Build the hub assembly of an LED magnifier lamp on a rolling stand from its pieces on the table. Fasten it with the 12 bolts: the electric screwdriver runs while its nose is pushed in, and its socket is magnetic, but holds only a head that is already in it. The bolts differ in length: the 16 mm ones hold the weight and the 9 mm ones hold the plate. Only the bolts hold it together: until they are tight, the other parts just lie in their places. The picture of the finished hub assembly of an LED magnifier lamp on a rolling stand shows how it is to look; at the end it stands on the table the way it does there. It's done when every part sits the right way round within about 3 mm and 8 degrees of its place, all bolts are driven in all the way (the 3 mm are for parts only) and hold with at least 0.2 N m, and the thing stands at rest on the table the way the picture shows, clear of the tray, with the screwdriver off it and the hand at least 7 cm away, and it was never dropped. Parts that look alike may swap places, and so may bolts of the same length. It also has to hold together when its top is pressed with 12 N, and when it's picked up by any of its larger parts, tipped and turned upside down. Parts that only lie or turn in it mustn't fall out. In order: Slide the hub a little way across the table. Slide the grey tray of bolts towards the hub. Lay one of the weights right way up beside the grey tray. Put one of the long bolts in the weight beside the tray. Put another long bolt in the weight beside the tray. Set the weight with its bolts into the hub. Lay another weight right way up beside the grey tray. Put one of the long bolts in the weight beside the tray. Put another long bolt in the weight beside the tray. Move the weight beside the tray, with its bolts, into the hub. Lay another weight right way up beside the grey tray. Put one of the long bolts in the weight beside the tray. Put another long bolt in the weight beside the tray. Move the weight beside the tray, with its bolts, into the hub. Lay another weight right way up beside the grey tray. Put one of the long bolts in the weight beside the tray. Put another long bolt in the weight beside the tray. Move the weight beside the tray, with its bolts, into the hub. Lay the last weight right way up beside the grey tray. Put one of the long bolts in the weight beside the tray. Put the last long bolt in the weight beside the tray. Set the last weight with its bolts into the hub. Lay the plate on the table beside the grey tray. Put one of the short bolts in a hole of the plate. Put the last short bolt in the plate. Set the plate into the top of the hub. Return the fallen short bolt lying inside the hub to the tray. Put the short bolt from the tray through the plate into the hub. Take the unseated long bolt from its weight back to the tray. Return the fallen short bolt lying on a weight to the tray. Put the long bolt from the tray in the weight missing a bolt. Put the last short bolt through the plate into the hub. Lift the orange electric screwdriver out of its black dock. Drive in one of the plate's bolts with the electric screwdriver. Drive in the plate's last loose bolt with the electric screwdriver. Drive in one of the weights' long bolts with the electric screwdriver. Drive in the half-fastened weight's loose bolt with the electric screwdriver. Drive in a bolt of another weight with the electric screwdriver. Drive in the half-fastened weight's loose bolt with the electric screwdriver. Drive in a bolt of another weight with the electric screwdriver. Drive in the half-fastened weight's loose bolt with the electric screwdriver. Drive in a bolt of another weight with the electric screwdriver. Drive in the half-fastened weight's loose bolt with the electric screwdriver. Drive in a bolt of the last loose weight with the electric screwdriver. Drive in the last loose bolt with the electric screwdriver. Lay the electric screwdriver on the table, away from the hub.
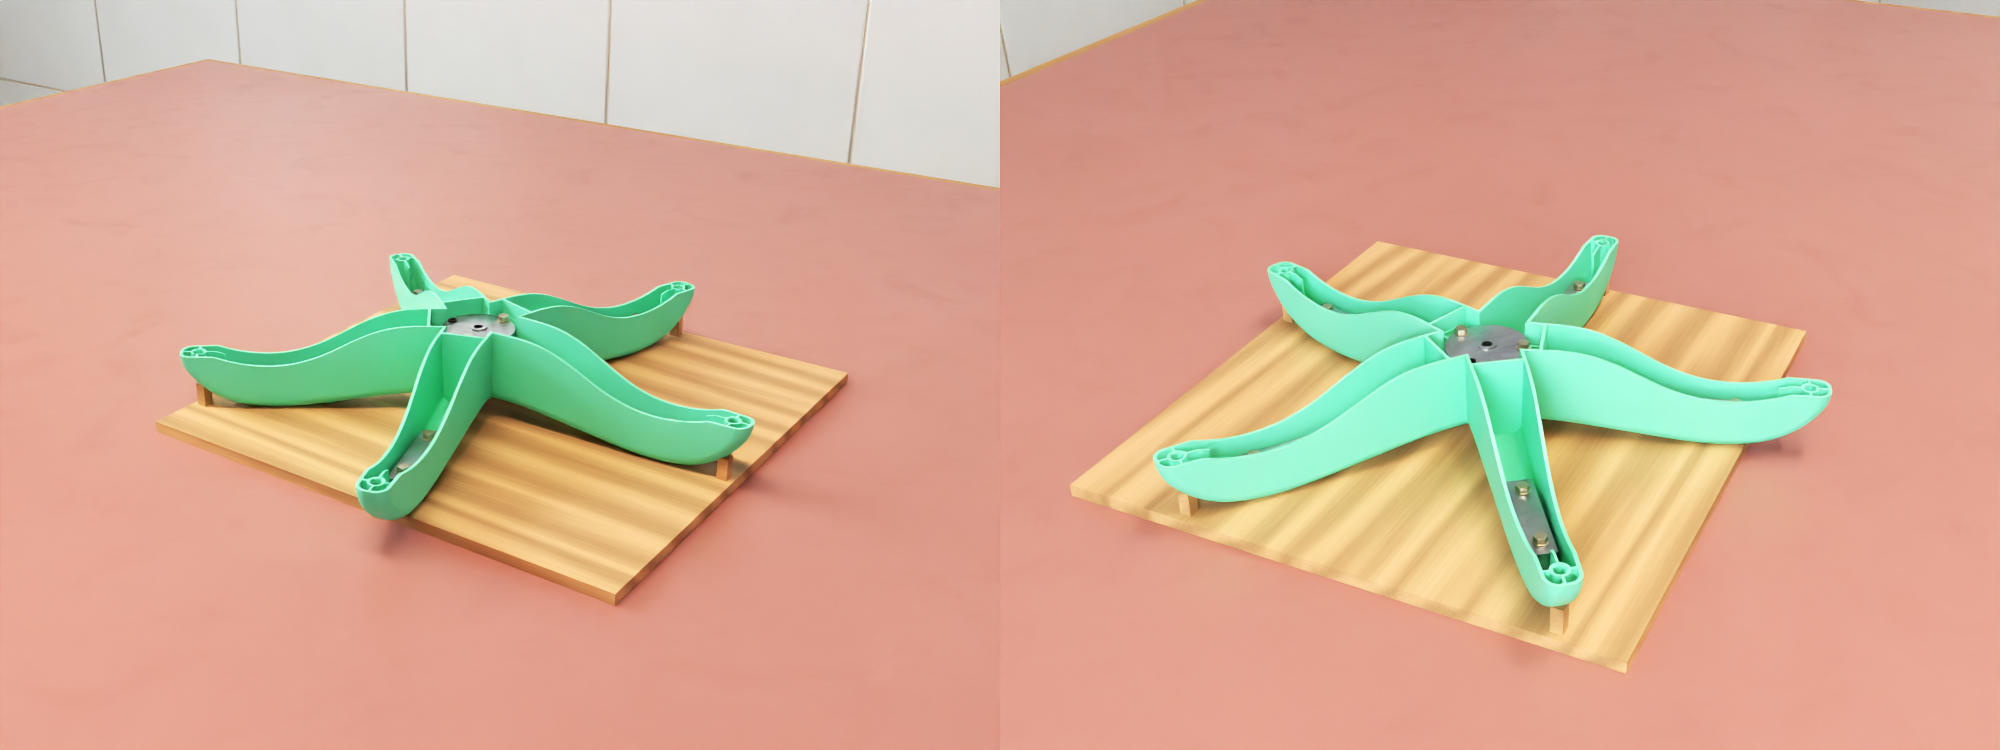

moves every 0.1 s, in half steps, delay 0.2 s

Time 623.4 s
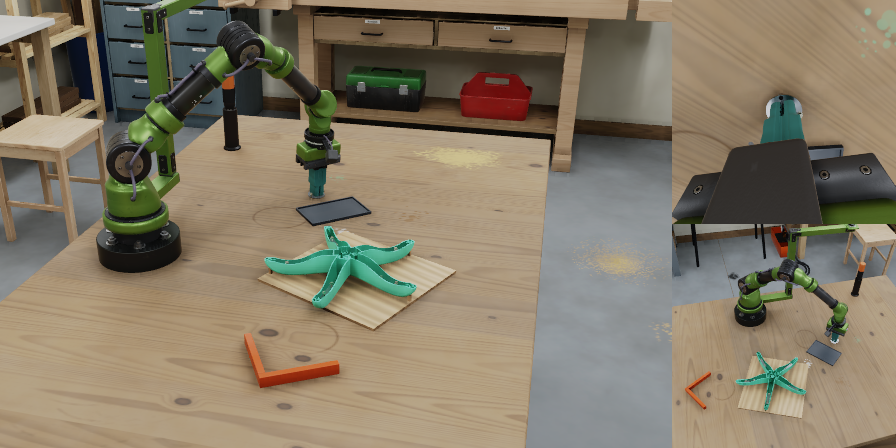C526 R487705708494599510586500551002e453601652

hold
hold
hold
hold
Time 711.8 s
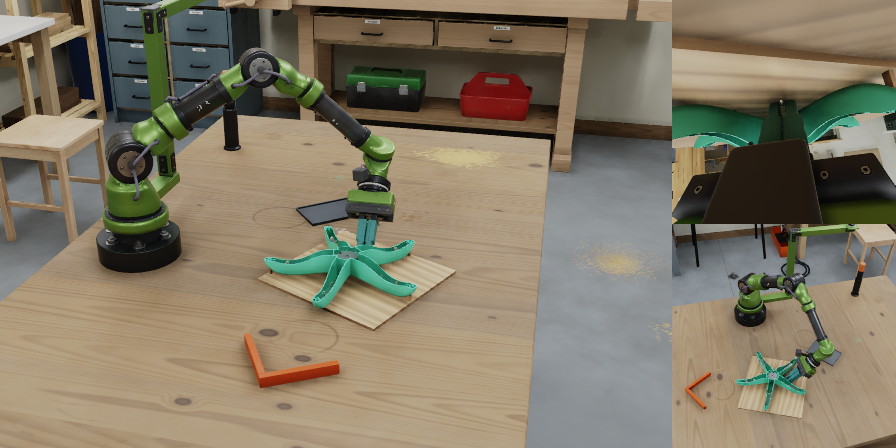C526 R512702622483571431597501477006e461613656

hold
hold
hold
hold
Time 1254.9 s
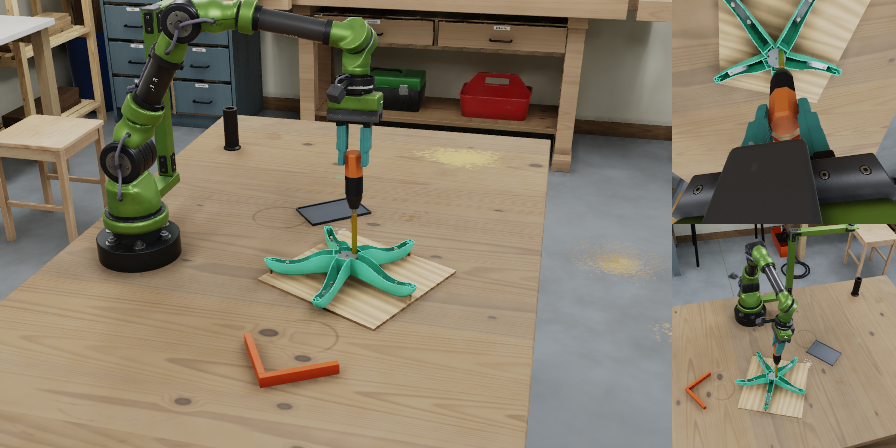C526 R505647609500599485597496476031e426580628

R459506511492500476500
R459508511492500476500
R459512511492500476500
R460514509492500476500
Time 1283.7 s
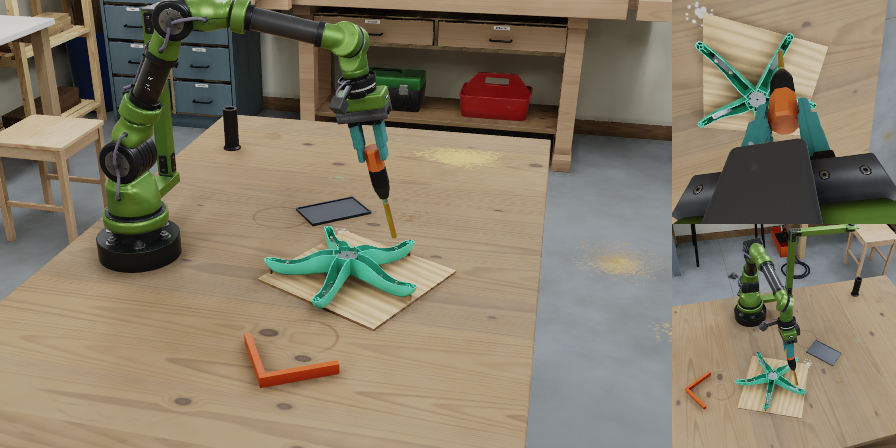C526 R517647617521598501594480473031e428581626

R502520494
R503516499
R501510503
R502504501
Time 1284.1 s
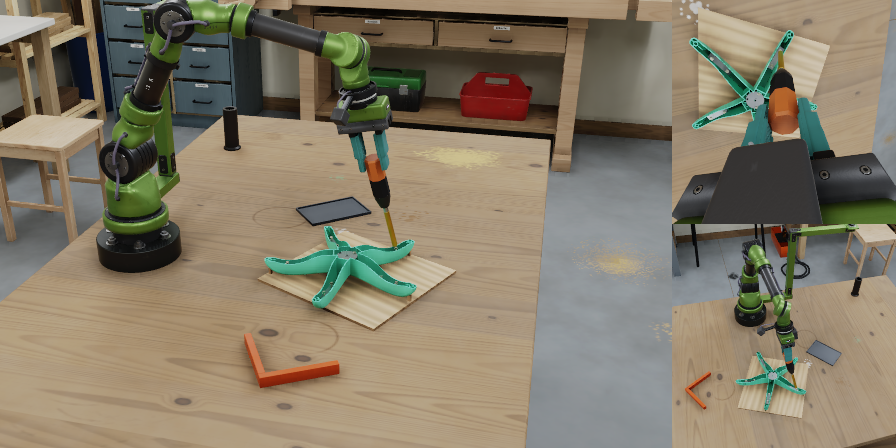C526 R517652615521598502594480474031e429582625

R503500502
R503500502
R503500502
R508498506497500505500
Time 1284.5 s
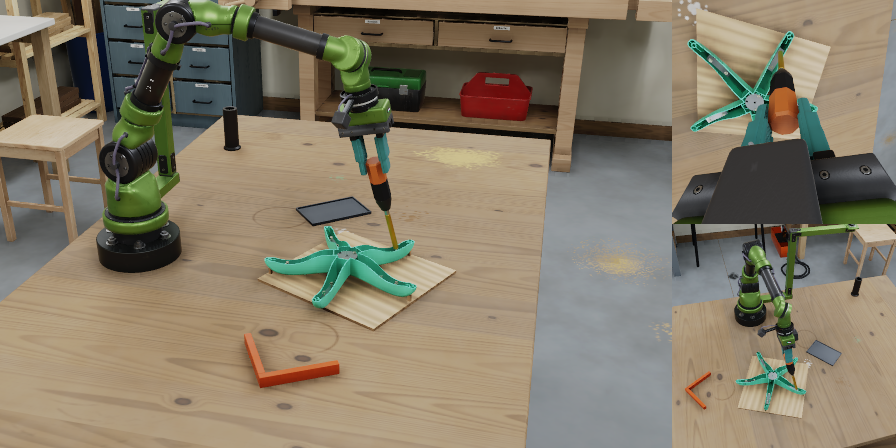C526 R518653616521598502594480474031e429582625

R520494513492500512500
R529492517491500518500
R533494519491500518500
R533494519489500517500
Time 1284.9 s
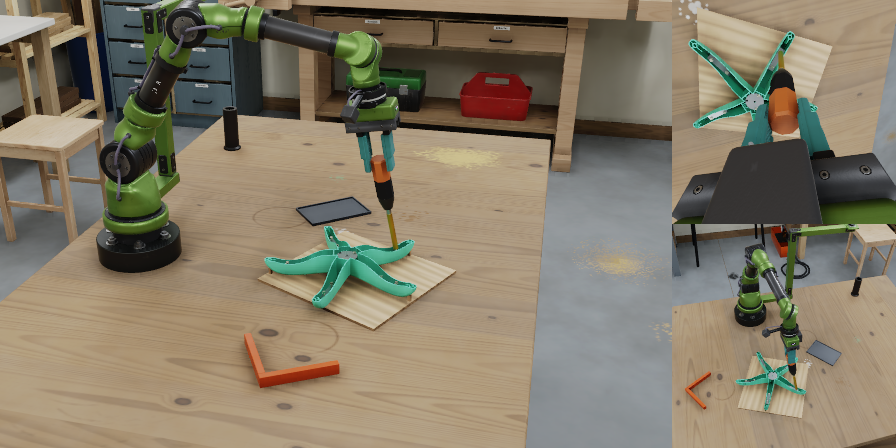C526 R521652618512599497596488475031e437586626

R532496521489500517500
R529498517492500516500
R524498514494500513500
R513500509496500507500
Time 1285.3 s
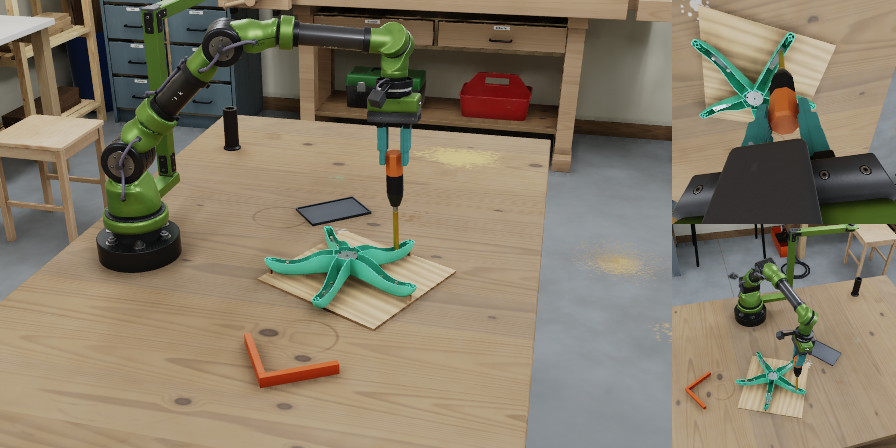C526 R528651622498599488597499475031e451597630

R498500499501500498500
R492500494503500495500
R495500497502500497500
hold
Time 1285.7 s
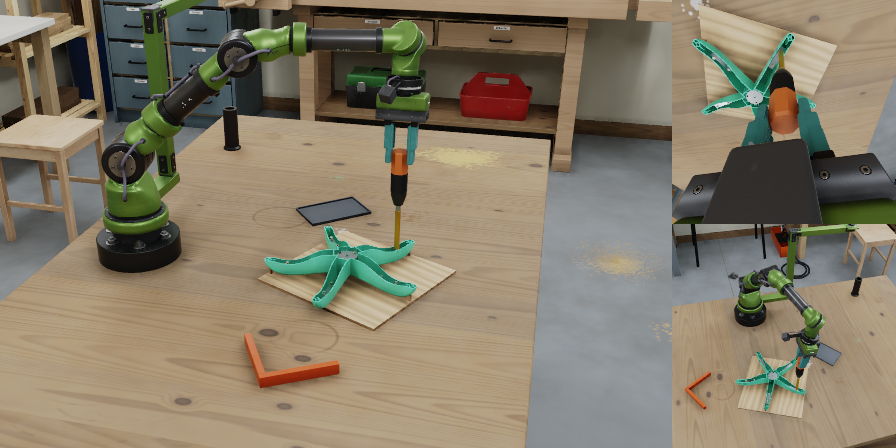C526 R529651622497599487597500475031e454600631

hold
hold
hold
hold
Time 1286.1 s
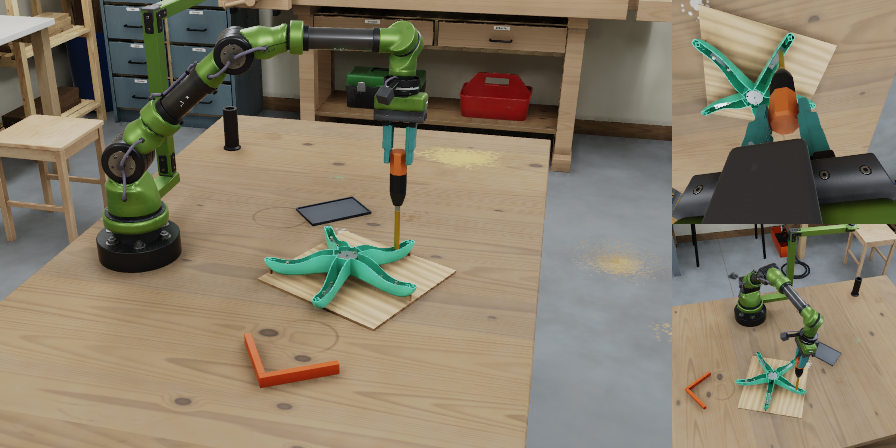C526 R529651622497599487597500475031e452598631

hold
R504502493503500502500
R511502483511500505500
R514502476514500507500
R516502477514500507500
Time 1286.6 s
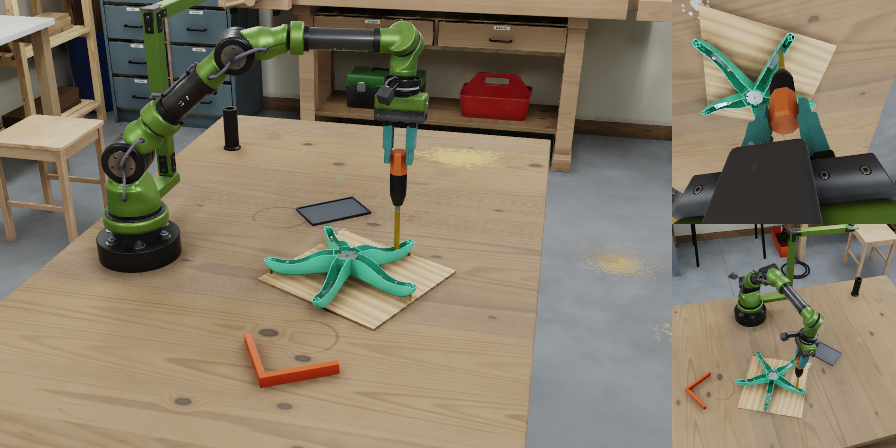C526 R529651622496599488597501475031e453599630

R511502483509500504500
R506502494503500502500
R498500506497500498500
R492498516490500493500
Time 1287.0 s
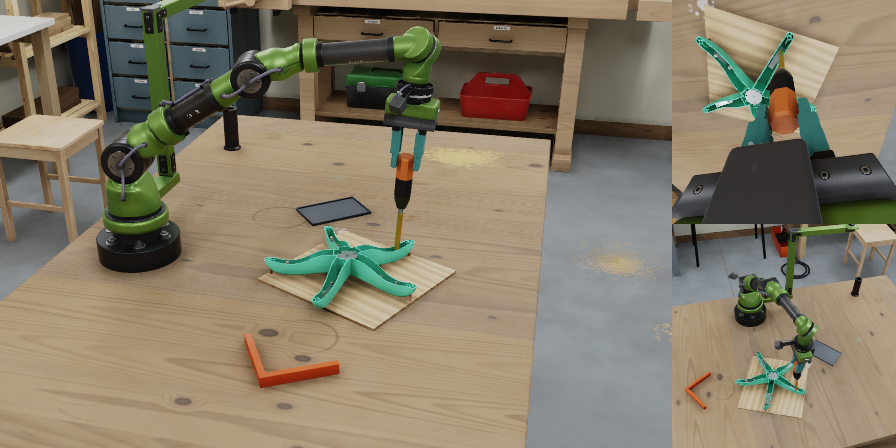C526 R532652617491600498597508476031e461610626

R487498523487500491500
R486498524487500491500
R491500518490500493500
hold
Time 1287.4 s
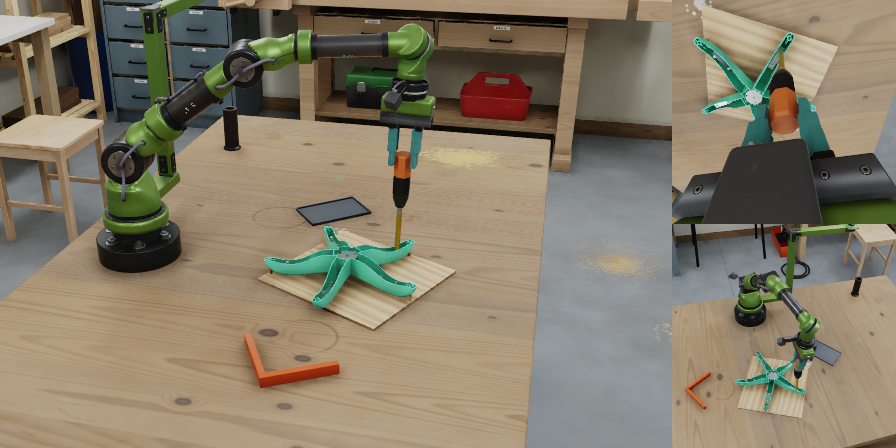C526 R530652621495599491597502475031e454600630

hold
hold
hold
hold
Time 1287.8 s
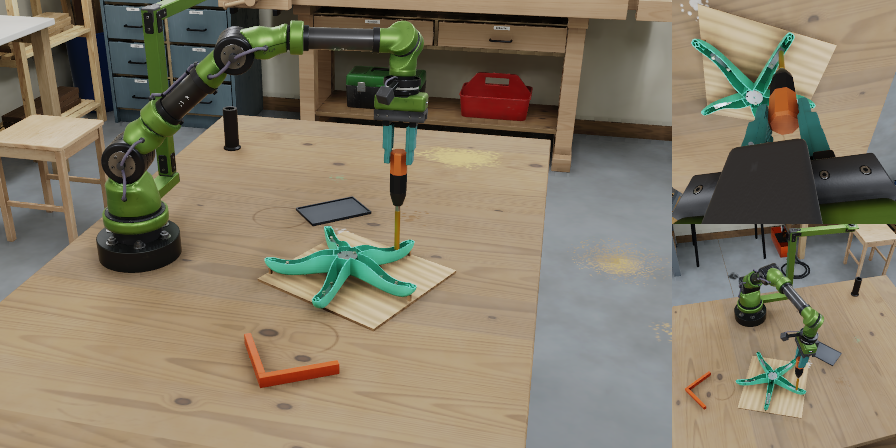C526 R529652622497599487597499475031e452598631

hold
hold
hold
hold
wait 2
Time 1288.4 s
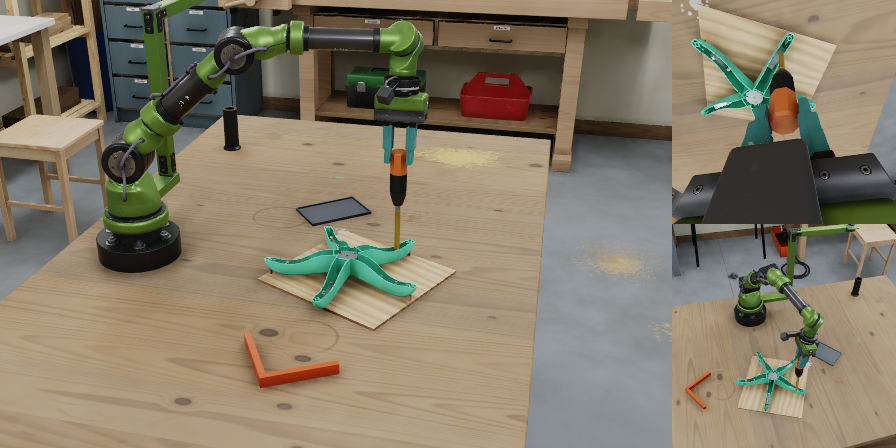C526 R529652622497599487597499475031e452598631

hold
hold
hold
hold
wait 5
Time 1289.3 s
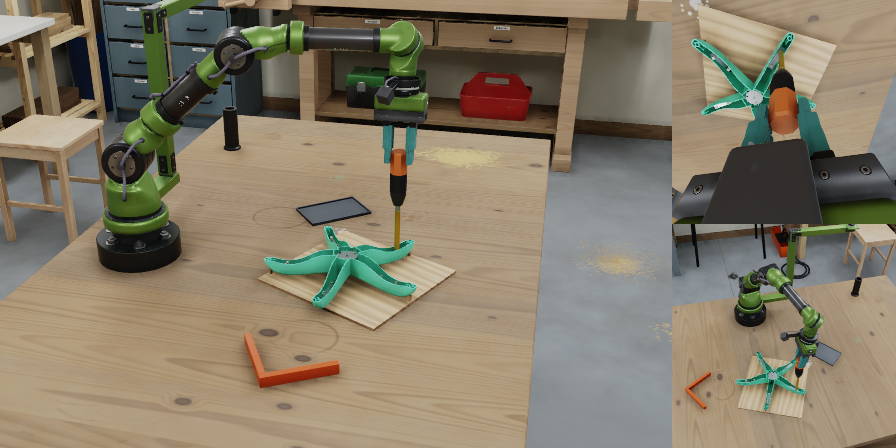C526 R529652622497599487597499475031e452598631

hold
hold
hold
hold
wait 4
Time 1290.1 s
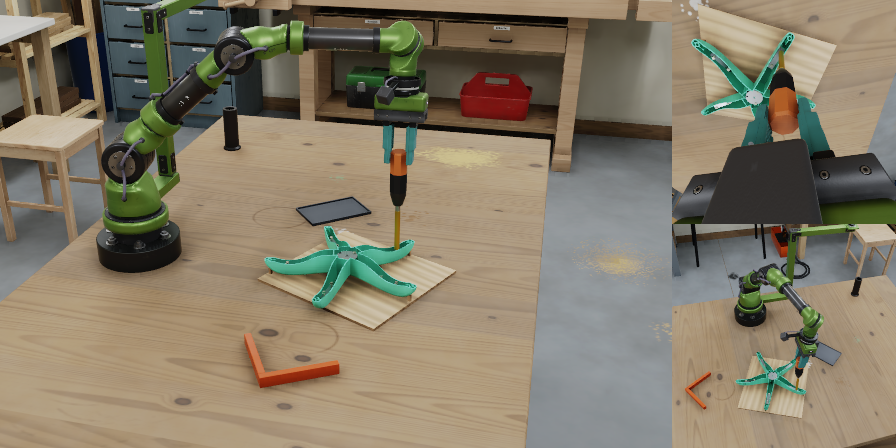C526 R529652622497599487597500475031e452598631

hold
hold
hold
hold
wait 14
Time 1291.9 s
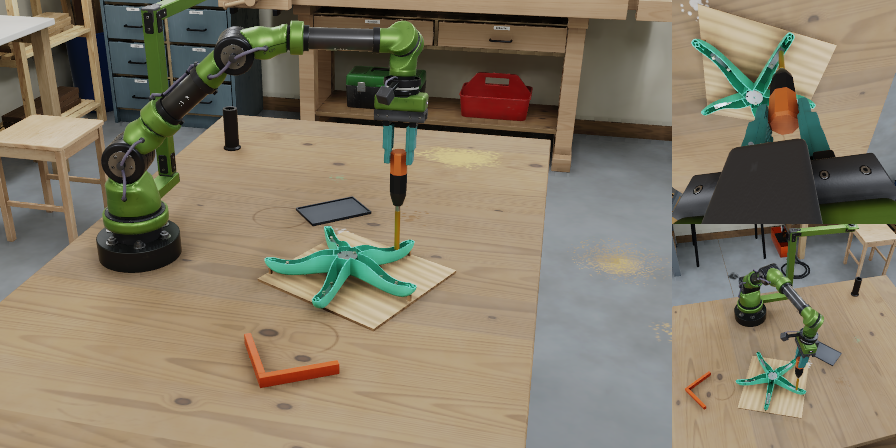C526 R529652622497599487597500475031e452598631

hold
hold
hold
hold
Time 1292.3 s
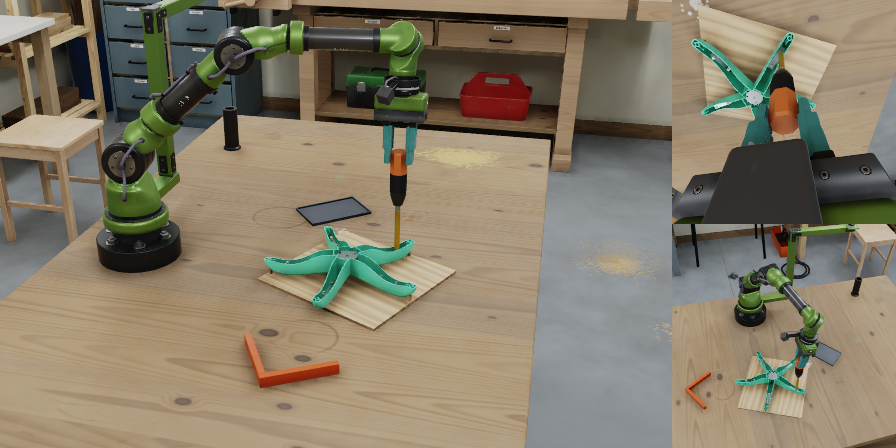C526 R529652622497599487597500475031e452598631

hold
hold
hold
hold
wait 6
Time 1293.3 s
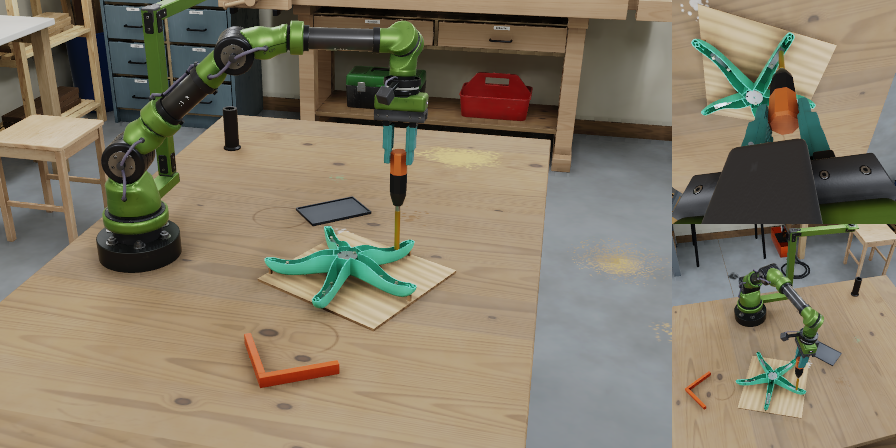C526 R529652622497599487597500475031e452598631

hold
hold
hold
hold
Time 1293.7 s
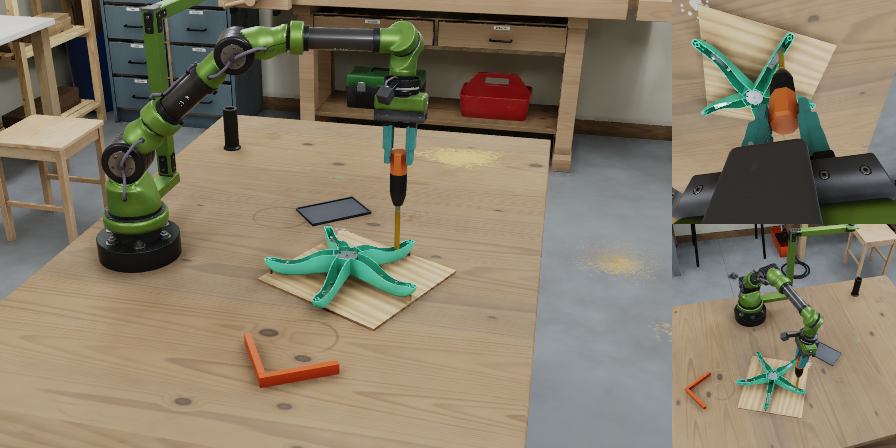C526 R529652622497599487597500475031e452598631

hold
hold
hold
hold
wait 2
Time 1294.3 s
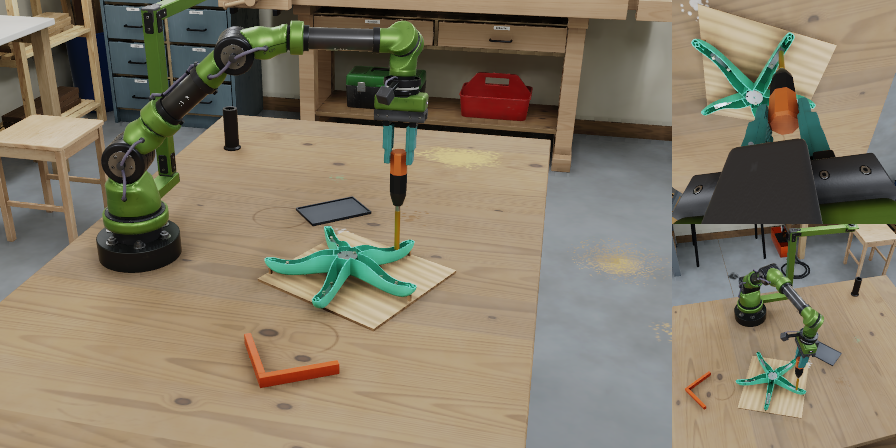C526 R529652622497599487597500475031e452598631

hold
hold
hold
hold
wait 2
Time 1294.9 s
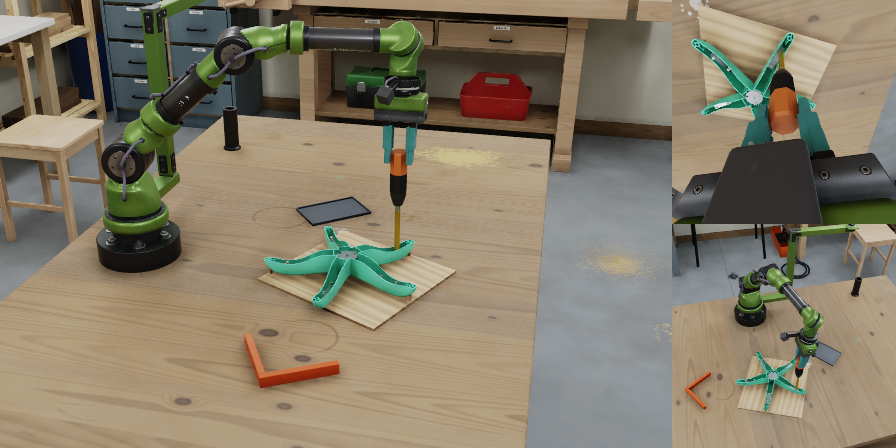C526 R529652622497599487597500475031e452598631

hold
hold
hold
hold
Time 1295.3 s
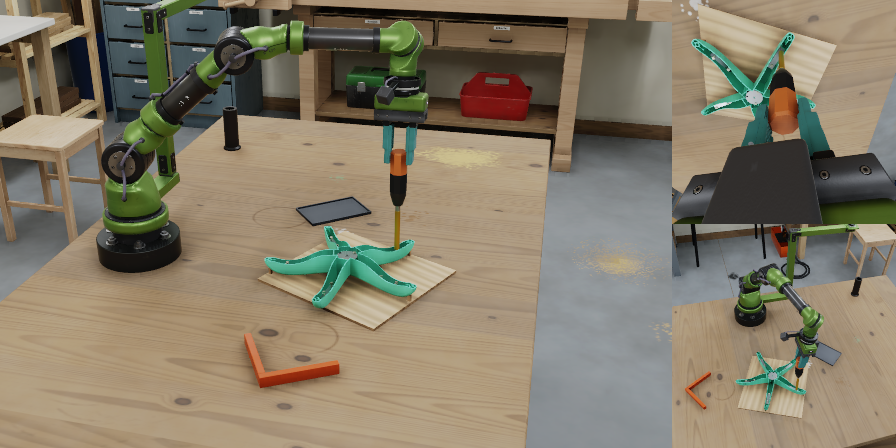C526 R529652622497599487597500475031e452598631

hold
hold
hold
hold
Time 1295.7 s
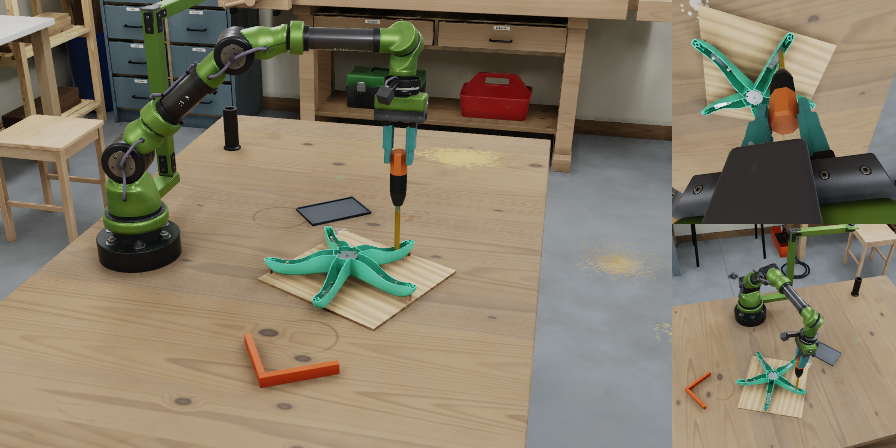C526 R529652622497599487597500475031e452598631

hold
hold
hold
hold
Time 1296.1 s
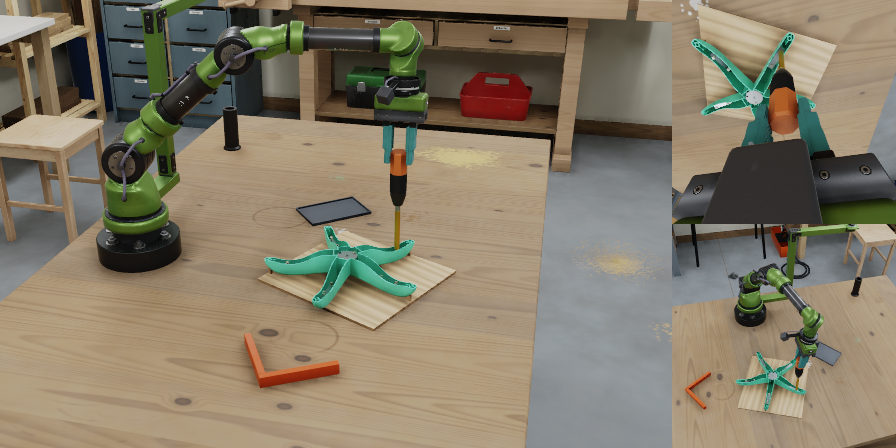C526 R529652622497599487597500475031e452598631

hold
hold
hold
hold
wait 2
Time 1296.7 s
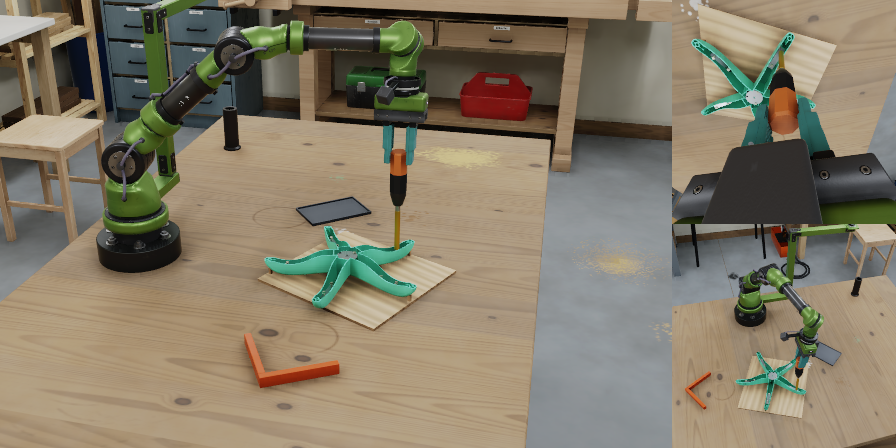C526 R529652622497599487597500475031e452598631

hold
hold
hold
hold
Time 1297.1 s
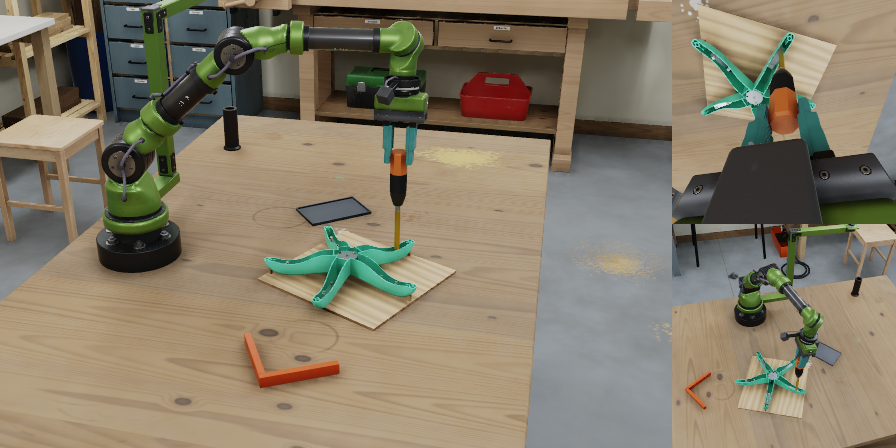C526 R529652622497599487597500475031e452598631

hold
hold
hold
hold
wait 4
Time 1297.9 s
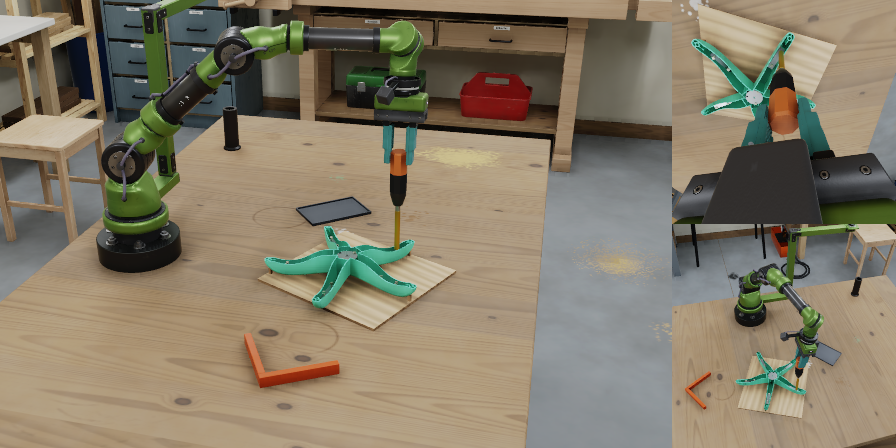C526 R529652622497599487597500475031e452598631

hold
hold
hold
hold
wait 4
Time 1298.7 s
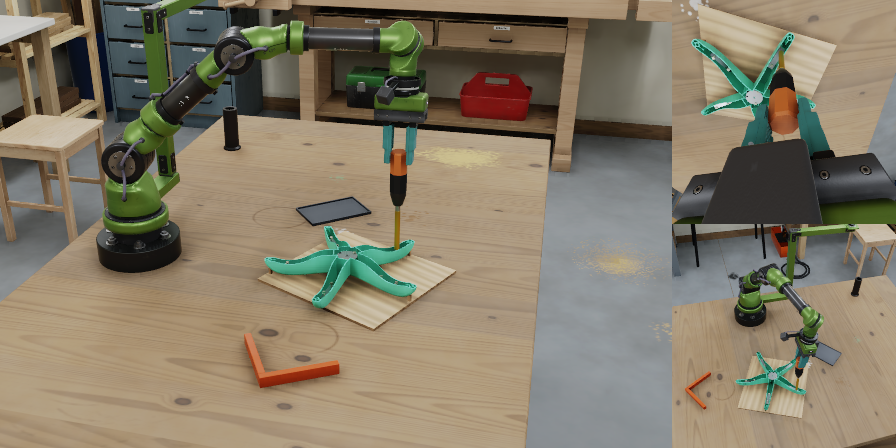C526 R529652622497599487597500475031e452598631

hold
R502500497503500499500
R506502487509500504500
R512502479514500507500
R514502478513500509500
R511502488
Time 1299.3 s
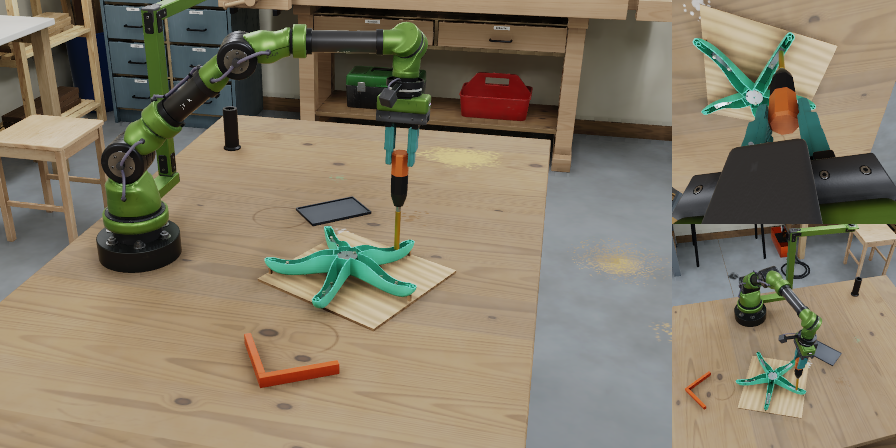C526 R530652620495600492597503475031e454600630

R505500511494500501500
R502498530483500501500
R502500533483498501500
R502500530486498500500
